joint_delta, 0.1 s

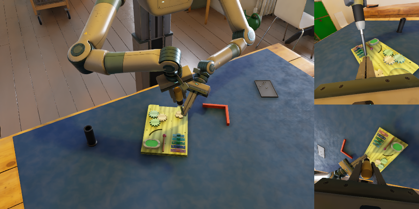R joints 55 45 -57 104 -93 94 64, 541 -215 1005, -17 31 -94, -23 -94 -26, 34. L joints 31 21 -78 102 10 -34 -151, 504 -152 844, 43 -74 -52, -87 -50 0, 2. Torso joints 846. Base. Camera 1206 -673 1736, -64 34 -69, 47 88 0

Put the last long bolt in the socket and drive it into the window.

R500501501502501498466466 L500499500499500502500498 B500500500
